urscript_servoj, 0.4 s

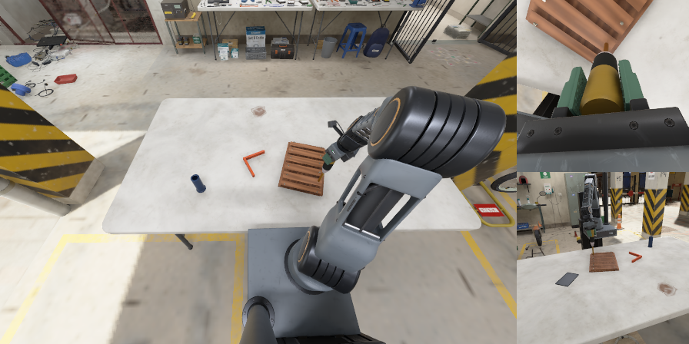R joints 27 16 120 19 37 111, 441 -149 215, 21 11 -97, 47 -88 0, 38. Torso joints 519. Base. Camera 10 164 773, 55 -2 -83, -3 -100 0
servoj([0.4663, 0.2777, 2.0927, 0.3339, 0.6462, 1.9369])
rq_move(153)
set_torso([0.519])
set_base([0.000, 0.000, 0.0000])

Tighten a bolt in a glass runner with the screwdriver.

servoj([0.4646, 0.2839, 2.1013, 0.3392, 0.6312, 1.9316])
rq_move(180)
